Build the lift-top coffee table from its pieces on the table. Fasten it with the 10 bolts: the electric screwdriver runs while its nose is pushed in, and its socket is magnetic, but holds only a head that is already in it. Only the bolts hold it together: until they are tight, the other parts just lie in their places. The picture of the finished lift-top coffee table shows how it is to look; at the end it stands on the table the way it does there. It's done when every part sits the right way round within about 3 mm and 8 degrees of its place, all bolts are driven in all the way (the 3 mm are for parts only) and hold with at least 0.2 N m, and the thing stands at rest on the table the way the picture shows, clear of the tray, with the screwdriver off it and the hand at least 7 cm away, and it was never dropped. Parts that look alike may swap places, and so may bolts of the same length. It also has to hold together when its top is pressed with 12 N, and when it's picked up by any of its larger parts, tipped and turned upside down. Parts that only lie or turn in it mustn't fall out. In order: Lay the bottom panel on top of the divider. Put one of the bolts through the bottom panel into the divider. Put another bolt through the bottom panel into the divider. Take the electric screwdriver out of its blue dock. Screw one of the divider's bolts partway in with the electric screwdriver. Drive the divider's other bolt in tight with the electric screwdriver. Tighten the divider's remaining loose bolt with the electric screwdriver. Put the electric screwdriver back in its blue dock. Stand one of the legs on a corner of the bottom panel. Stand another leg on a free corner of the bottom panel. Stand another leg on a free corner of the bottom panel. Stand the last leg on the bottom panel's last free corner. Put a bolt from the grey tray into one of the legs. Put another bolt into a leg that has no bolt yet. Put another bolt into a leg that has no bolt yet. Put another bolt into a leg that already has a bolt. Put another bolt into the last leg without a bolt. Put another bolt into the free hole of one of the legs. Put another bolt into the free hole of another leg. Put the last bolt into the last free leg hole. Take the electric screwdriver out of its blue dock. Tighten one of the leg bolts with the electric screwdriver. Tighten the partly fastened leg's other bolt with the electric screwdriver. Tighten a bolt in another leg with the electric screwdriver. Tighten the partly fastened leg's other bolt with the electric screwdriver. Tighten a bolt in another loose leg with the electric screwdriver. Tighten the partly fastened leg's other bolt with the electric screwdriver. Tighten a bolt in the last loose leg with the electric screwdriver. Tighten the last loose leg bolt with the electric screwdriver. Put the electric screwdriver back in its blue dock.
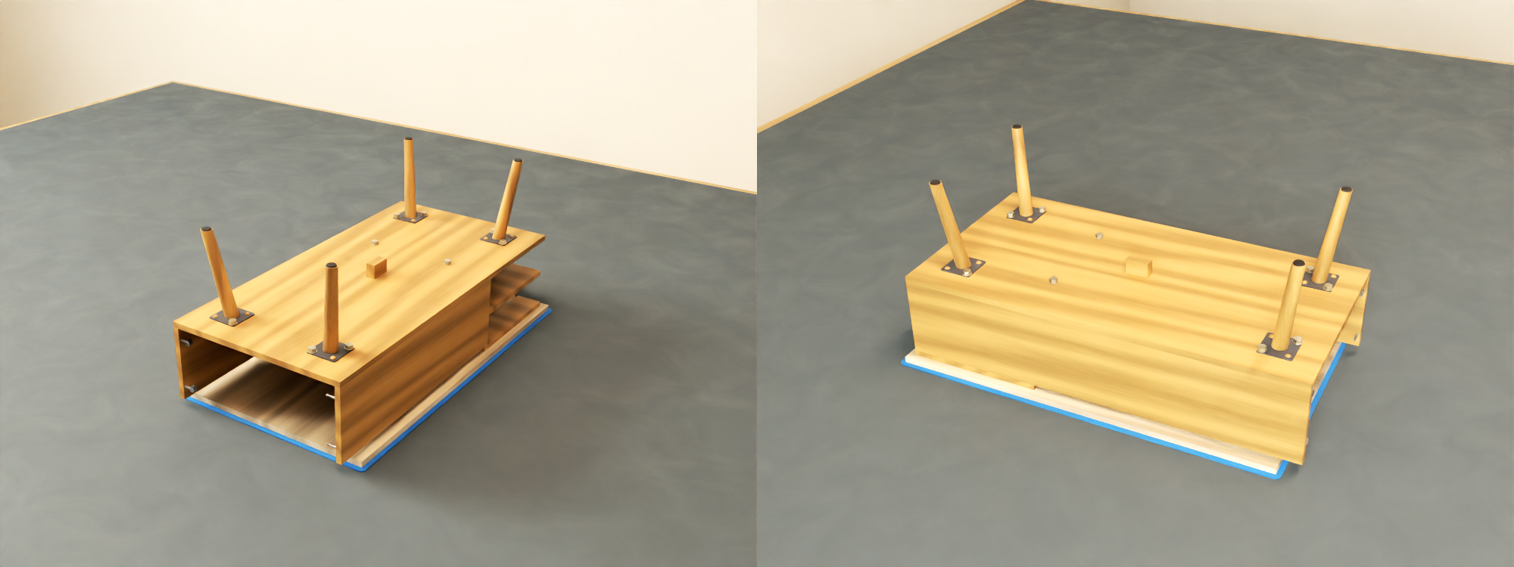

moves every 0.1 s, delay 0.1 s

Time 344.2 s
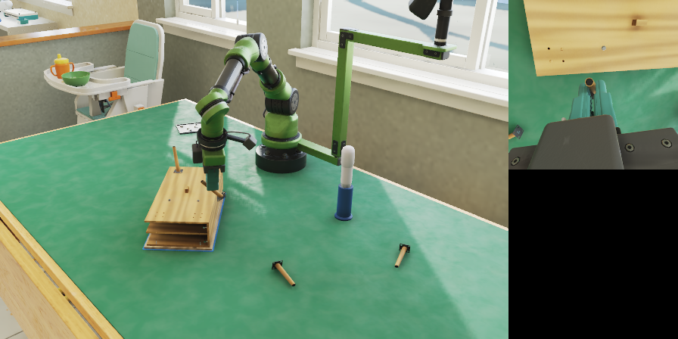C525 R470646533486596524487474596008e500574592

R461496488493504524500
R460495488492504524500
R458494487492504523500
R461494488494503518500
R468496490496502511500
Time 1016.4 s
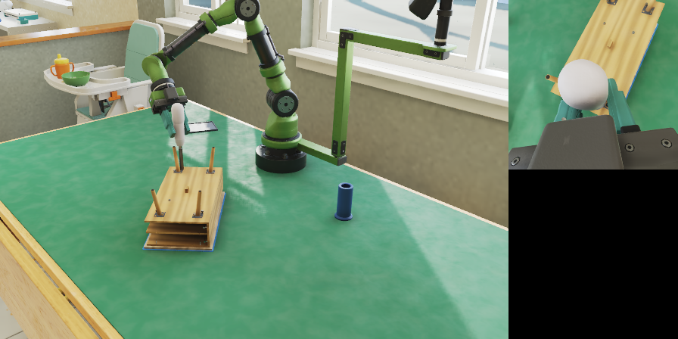C525 R449633589536570438414499449033e495554638

hold
hold
hold
hold
hold
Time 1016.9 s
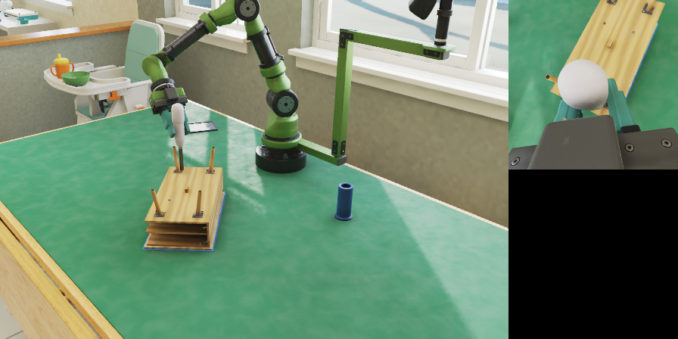C525 R449634589536570438414499449033e495554638

hold
R500507501
hold
hold
hold
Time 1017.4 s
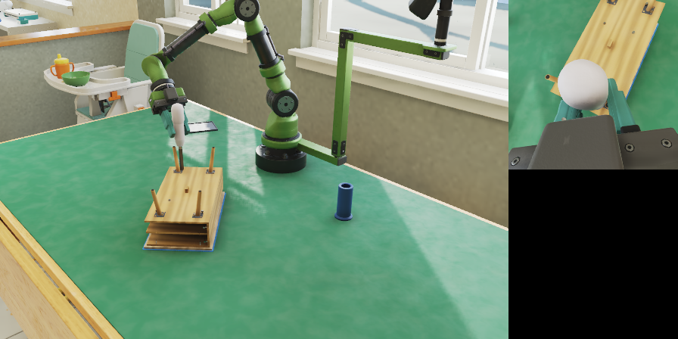C525 R449634589536570438414500449033e494555638

hold
hold
hold
hold
hold
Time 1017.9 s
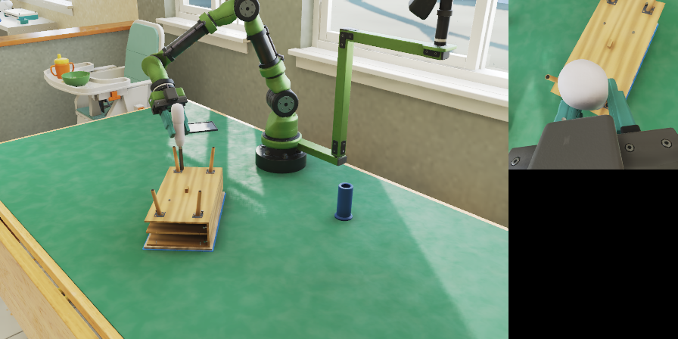C525 R449634589536570438414500449033e494555638

Re497501510
hold
hold
hold
hold
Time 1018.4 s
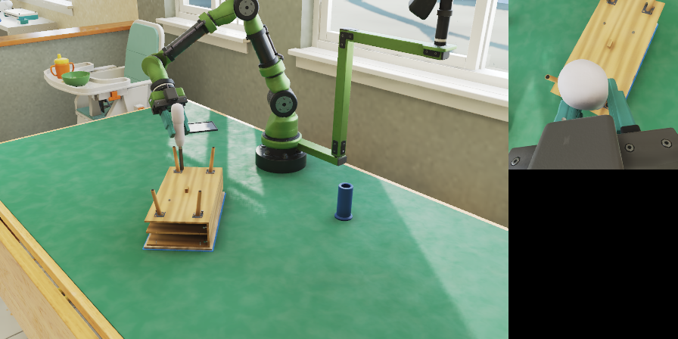C525 R449634589536570438414500449033e494555641

hold
hold
hold
hold
hold
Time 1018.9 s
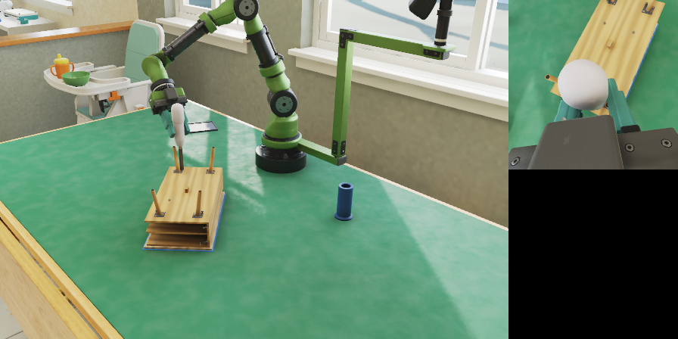C525 R449634589536570438414500449033e494555641

hold
hold
hold
hold
hold
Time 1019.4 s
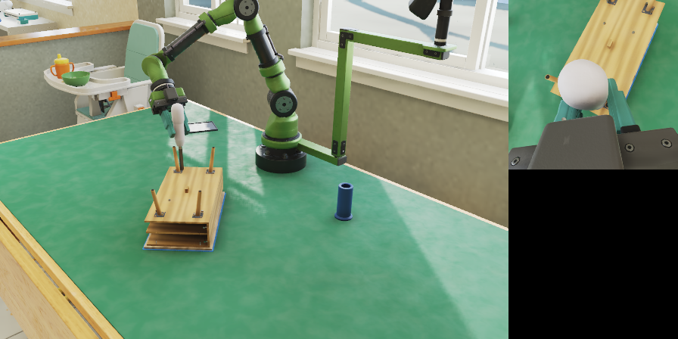C525 R449634589536570438414500449033e494555641

hold
hold
hold
hold
hold
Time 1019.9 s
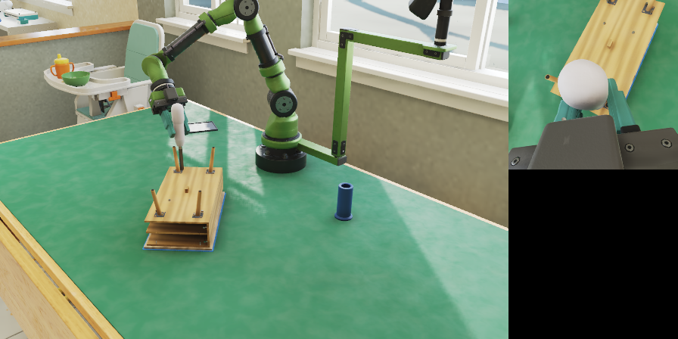C525 R449634589536570438414500449033e494555641

hold
hold
hold
hold
hold
